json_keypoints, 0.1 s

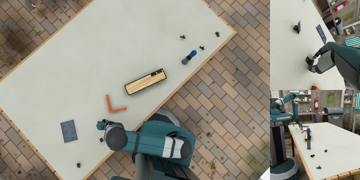R 34 462 19, 29 15 -94, -46 89 0, 17, tips 15 24 125, 15 69 126, 6 44 74. Base. Camera 173 274 1386, 11 3 -99, 28 -96 1
{"arm": {"points": [-1.3, 443.5, 132.0, 42.2, 445.2, 18.6, 25.2, 478.1, 18.7], "thumb": [15.0, 24.4, 124.7], "index": [15.5, 69.5, 125.7], "middle": [6.2, 43.5, 74.4]}, "base": [0.0, 0.0, 0.000]}

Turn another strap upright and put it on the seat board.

{"arm": {"points": [-1.0, 442.6, 131.2, 42.2, 444.9, 17.8, 25.8, 476.6, 17.9], "thumb": [15.0, 27.3, 124.7], "index": [15.4, 66.5, 125.7], "middle": [6.2, 43.4, 73.7]}, "base": [0.0, 0.0, 0.001]}
